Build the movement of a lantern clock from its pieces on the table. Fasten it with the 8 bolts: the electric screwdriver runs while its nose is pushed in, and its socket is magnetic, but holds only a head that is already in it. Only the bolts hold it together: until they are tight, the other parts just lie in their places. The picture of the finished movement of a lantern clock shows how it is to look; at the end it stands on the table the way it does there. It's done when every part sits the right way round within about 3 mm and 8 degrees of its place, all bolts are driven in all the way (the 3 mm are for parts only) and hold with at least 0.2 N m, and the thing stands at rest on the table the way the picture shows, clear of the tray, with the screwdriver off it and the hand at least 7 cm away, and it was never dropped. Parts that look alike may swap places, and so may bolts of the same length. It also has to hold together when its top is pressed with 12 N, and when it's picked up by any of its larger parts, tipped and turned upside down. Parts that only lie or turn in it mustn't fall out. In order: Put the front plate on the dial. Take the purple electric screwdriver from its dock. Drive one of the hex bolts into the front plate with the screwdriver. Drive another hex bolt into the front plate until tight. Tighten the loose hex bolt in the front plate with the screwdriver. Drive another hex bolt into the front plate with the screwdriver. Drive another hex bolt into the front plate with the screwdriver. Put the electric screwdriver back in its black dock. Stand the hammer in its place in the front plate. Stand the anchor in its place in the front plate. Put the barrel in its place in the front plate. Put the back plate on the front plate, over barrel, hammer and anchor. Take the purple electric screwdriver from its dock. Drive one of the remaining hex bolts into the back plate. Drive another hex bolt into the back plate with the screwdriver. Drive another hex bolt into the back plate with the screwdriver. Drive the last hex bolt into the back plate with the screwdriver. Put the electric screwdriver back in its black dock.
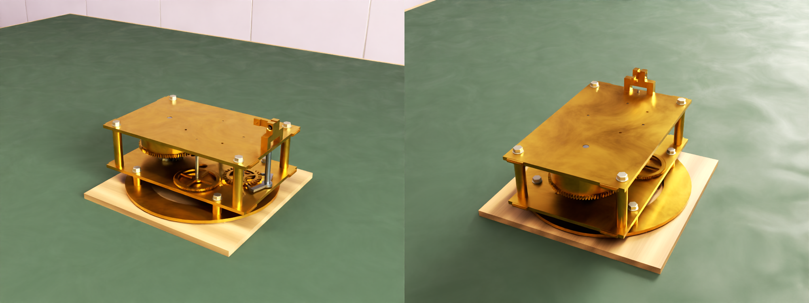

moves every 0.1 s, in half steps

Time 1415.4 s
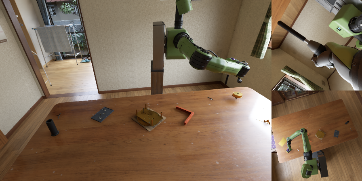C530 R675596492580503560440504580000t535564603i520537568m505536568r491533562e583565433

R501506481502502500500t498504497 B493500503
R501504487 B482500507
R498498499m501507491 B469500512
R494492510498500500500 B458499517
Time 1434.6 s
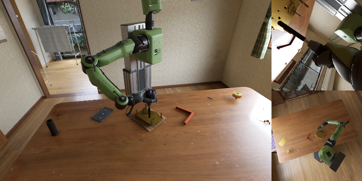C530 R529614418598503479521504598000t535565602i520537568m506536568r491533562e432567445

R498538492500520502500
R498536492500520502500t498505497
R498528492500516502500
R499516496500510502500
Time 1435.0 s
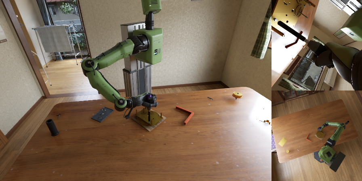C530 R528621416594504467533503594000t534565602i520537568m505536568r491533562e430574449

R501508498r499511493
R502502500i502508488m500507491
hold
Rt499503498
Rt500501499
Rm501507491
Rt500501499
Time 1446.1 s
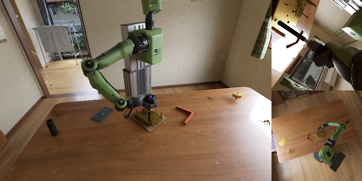C530 R528622416594504466534503594000t535564602i520537568m506536568r491533562e430574450

Rt499502499
Rt500501499
hold
Rt500501499
hold
Rt499502499
Rr499510492
Rm499507491
Rt498503499
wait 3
Rt499504498m500507491
Rt499504497
hold
Rt499504497
R502502500
R502508500t499504497
R500510500m501507491
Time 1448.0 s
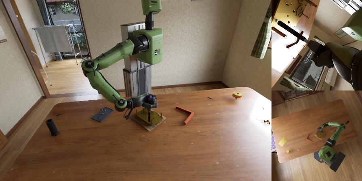C530 R528622416594504466534503594000t535565602i520537568m505536568r491533562e430575450

hold
hold
R502500501t498504498
hold
Rm500507491
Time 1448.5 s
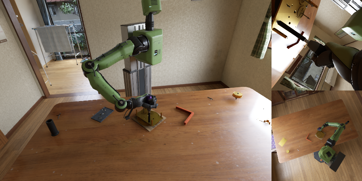C530 R528623416594504466534503594000t534565602i520537568m506536568r491533562e430576450

Rt500502499
Rt500501500
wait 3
Rt499502498
hold
Rt499503498
Rt499503498m499507491r498510492
hold
R502502500500502500500
Rt499503498
R502502500500502500500t498504498r499510492
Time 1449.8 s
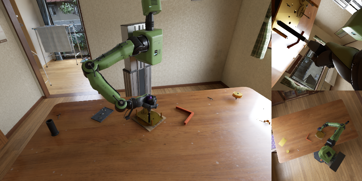C530 R528623416593504465535503594000t535564602i520537568m505536568r490533562e430576450

R502504500500502500500m500507491
Rr500510492
R500504498500502500500
R500504498t499504497m501507491
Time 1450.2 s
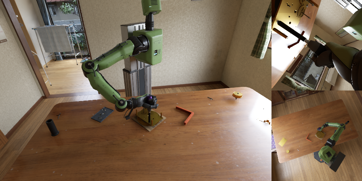C530 R528624416593504464536504593000t534565602i520537568m505536568r491533562e430576450

R500506500500502498500
R500504500500502498500
R500504498t499504497
R500502498500502498500
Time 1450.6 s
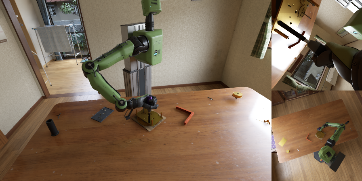C530 R528624416593505463537504593000t534565602i520537568m506536568r491533562e430577450

R500502500
R500502500500502498500t499504498
R498502500
Rt499505498
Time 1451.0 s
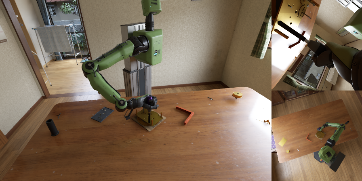C530 R529625416593505462537504593000t535565602i520537568m506536568r491533562e430577450

Rm500507491
R498502500
hold
R498502499500504498500
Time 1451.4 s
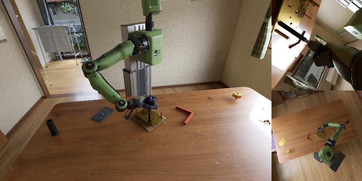C530 R528625416593505462537504593000t535565603i520538568m506536568r491533562e430577450

Rt498505496
R498504500r499510491
hold
hold
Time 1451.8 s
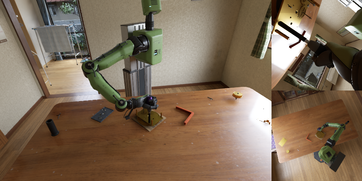C530 R528625416592505461539504592000t534565602i520537568m506536568r491533562e429577451

hold
hold
R500504498
hold
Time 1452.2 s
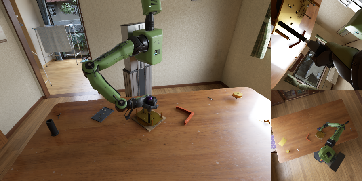C530 R528625416592505461539504592000t534565602i520537568m506536568r491533562e430577451

hold
R498502499499504496500
hold
hold
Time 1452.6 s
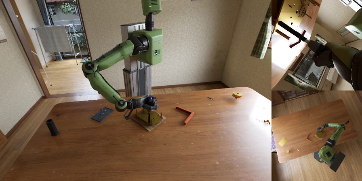C530 R528625416592505460540504592000t534565602i520537568m506536568r491533562e429578451

R500504500
R500504500500502498500
R500504500
R498504499r500510492
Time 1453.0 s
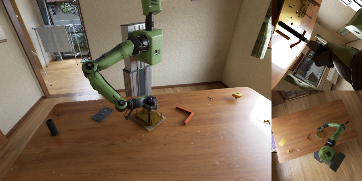C530 R528625416592505460540504592000t534565602i520538569m506536568r491533562e429577451

hold
Rt499505497
R500504500499502496500
hold
R498504499i502508487
hold
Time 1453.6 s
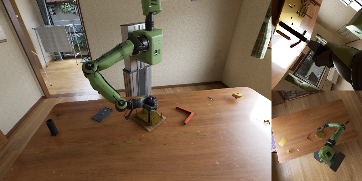C530 R528626416591505460540504591000t535565602i520538569m506536568r491533562e429578451

hold
R500504498499502496500r499510491
Rm499507490
R498506499
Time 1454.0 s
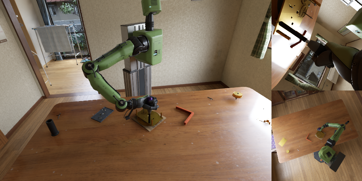C530 R528626416591505459540504591000t535565602i520538568m505536568r491533562e429578451

R496506499499502496500
Rt498505496i501508487m500507490
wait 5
Rm501507491
Rt499505498
hold
hold
hold
hold
Rt498505496
hold
hold
hold
Ri502508487r499510492
hold
hold
R496504499
R496502501
